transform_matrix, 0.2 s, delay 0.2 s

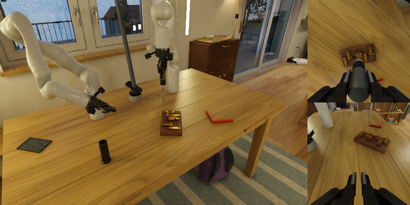R 301 -309 163, 9 82 -57, 99 -11 0, 10. L 387 -22 320, 1 0 -100, -63 78 -1, 31. Camera 1185 -617 687, -73 49 -48, 57 82 -3
right matrix: 0.060 0.994 0.093 0.301 0.563 -0.111 0.819 -0.309 0.824 0.003 -0.566 0.163; gripper: 0.010
left matrix: -0.778 -0.628 0.009 0.387 -0.628 0.778 0.000 -0.022 -0.007 -0.006 -1.000 0.320; gripper: 0.031

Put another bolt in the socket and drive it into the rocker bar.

right matrix: 0.159 0.980 0.122 0.286 0.771 -0.201 0.604 -0.397 0.616 -0.002 -0.788 0.147
left matrix: -0.777 -0.629 0.010 0.412 -0.629 0.777 0.004 0.051 -0.010 -0.004 -1.000 0.287; gripper: 0.000
